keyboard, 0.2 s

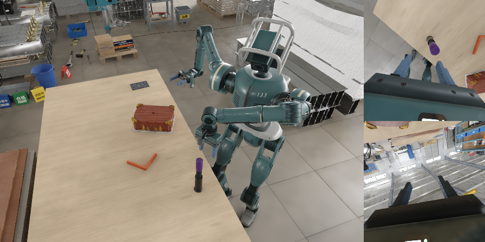R -62 892 1456, -77 0 -64, 64 0 -77, 67. L 103 869 810, 0 100 0, -76 0 65, 62. Base. Camera 1185, -1 65 76, 100 2 0

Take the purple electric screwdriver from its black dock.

L> a18 f23 w9
